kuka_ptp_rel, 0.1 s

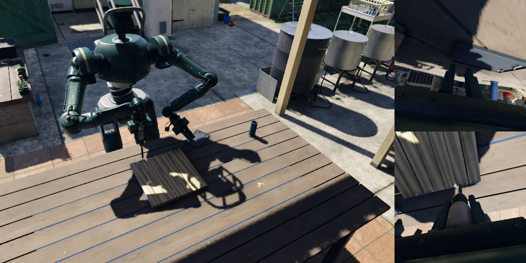R joints 60 29 -73 113 66 -101 82, 377 -76 165, 1 0 -100, -7 -100 0, 34. L joints 70 35 -134 120 11 -99 -32, 359 245 42, 64 42 -64, -55 84 0, 20. Torso joints 441. Base. Camera 1442 -494 1104, -64 46 -61, 54 84 6

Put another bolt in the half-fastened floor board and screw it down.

R: PTP_REL {A1 -0.08, A2 -0.06, A3 -0.09, A4 0.03, A5 -0.11, A6 0.04, A7 0.09}
R: GRIP(24.1)
L: PTP_REL {A1 -0.19, A2 0.43, A3 0.25, A4 0.01, A5 -0.41, A6 0.30, A7 -0.20}
